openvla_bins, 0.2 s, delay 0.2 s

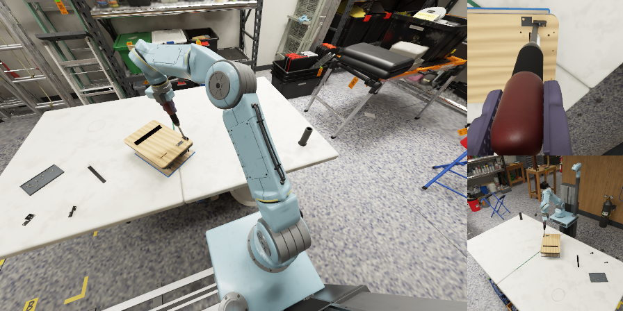R -252 -192 646, 10 59 80, 94 21 -28, 34. Base. Camera 673, 0 -62 -78

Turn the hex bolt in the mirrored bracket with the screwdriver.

128 128 128 128 128 128 88 128 128 128
